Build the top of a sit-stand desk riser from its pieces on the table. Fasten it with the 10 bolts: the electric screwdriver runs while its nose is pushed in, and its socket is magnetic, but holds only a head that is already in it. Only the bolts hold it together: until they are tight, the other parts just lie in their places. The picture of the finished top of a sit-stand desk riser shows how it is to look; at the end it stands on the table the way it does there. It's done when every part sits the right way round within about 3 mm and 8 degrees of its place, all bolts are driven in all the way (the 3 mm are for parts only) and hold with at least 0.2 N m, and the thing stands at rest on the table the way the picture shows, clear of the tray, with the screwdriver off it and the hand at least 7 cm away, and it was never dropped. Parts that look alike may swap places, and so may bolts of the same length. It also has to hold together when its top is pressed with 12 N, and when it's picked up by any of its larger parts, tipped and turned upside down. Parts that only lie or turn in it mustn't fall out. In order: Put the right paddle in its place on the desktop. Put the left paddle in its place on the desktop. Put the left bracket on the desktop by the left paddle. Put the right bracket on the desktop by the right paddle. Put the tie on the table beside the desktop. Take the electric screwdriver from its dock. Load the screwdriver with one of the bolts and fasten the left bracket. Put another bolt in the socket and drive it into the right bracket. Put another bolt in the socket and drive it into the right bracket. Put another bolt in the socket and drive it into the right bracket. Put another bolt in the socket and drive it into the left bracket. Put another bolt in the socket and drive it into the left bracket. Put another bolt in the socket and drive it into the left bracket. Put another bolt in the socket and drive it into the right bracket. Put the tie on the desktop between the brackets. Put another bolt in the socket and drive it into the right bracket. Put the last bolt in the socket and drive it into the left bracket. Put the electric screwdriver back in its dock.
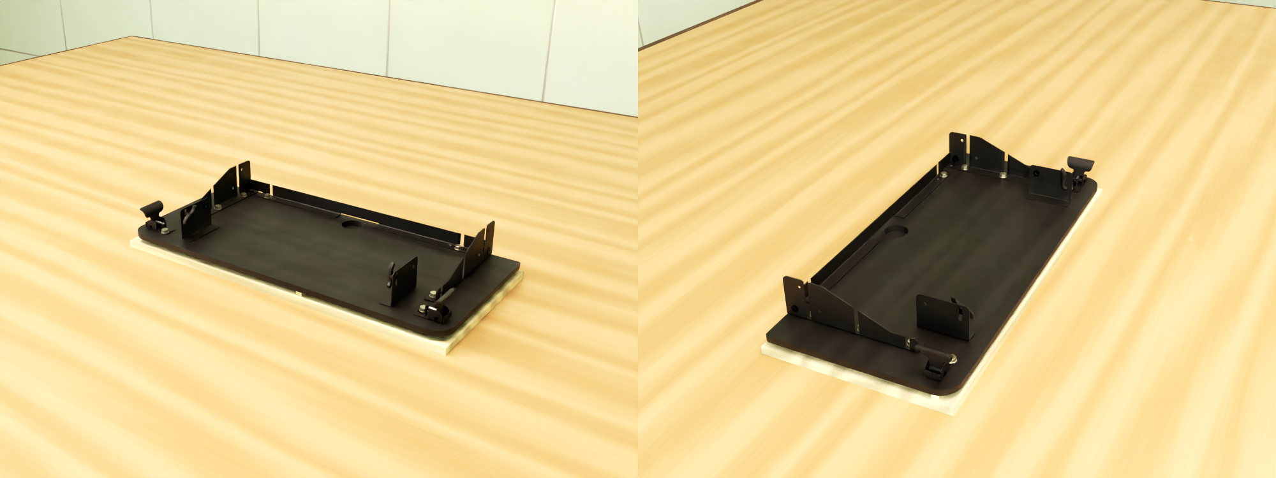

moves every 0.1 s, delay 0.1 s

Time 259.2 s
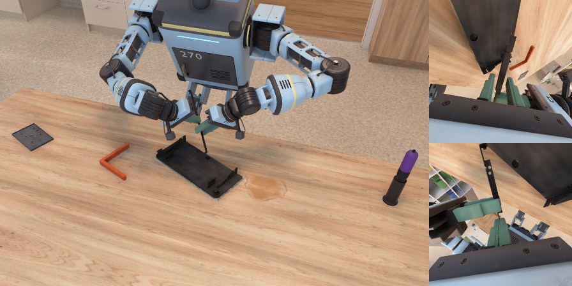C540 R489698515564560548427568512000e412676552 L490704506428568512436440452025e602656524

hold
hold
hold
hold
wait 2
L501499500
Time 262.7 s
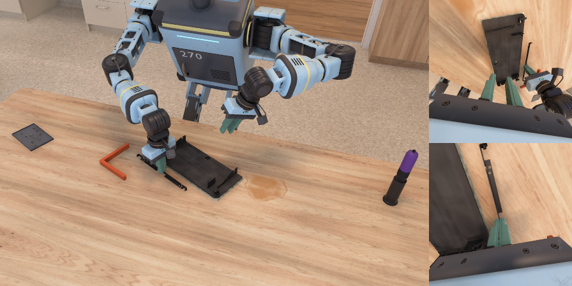C540 R457733486500600500433500426000e415669550 L512693494458591507418465455022e603644526

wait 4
R500501500
R501502500
R501502500
R501502500
R500502499
R500502499
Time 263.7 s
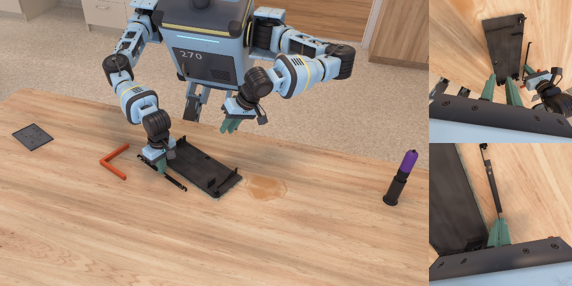C540 R457734486500600500433500426000e415669550 L512693494458591507418465455022e603644526

R500502500
R501503500
R500500500
R500499500
hold
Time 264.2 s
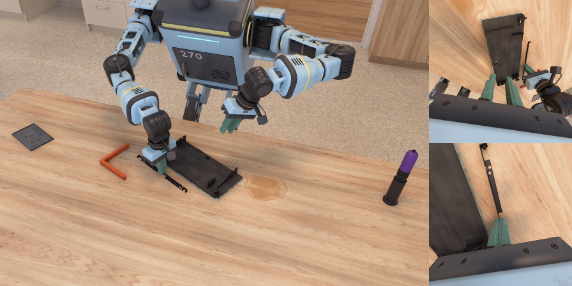C540 R457734486500600500433500425000e416670550 L512693494458591507418465455022e603644526

hold
hold
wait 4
R500500500500500500514
R501500499501500500507
hold
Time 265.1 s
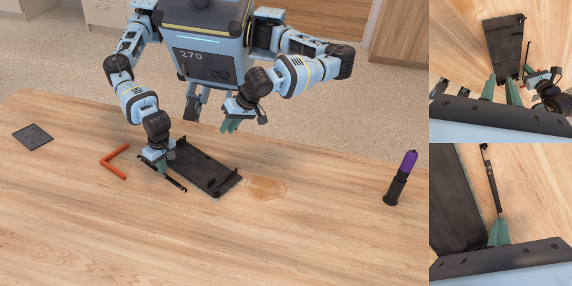C540 R457734485500600500433500426006e416670550 L512693494458591507418465455022e603644526

R500500500500500500500
hold
hold
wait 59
R500496500500500500506
R501490500
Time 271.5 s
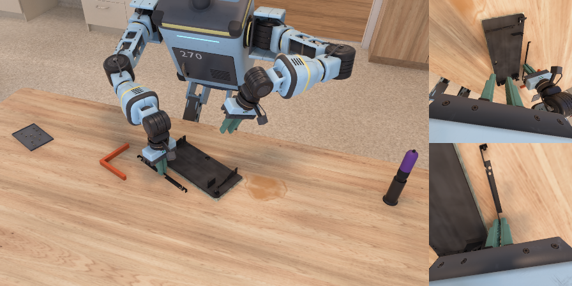C540 R457734485501600501433501426004e416670550 L512693494458591507418465455022e603644526

R500482500
R499475501
R499468500
R499464499
R499468500
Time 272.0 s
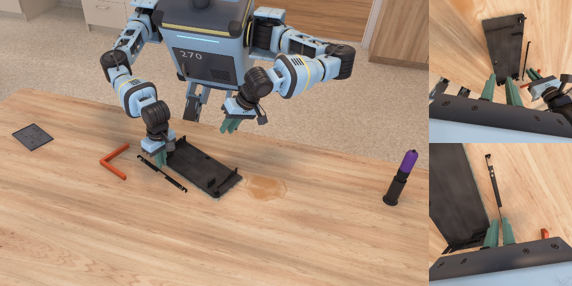C540 R457723485501600500433501426010e414664549 L512693494458591507418465455022e603644526

R500476500
R500486500
hold
hold
hold
